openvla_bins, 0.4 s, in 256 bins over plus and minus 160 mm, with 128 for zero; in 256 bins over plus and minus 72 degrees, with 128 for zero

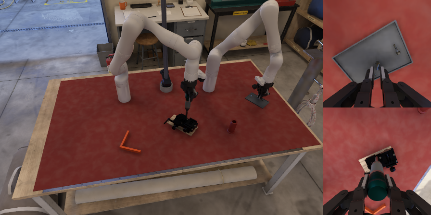R 160 -65 1255, 1 70 72, 50 62 -61, 33. L 728 -89 1564, 0 70 71, -22 -69 68, 12. Camera 1093, 0 -70 -71

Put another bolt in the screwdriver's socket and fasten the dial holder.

128 109 109 128 128 128 1 129 133 134 128 128 128 36
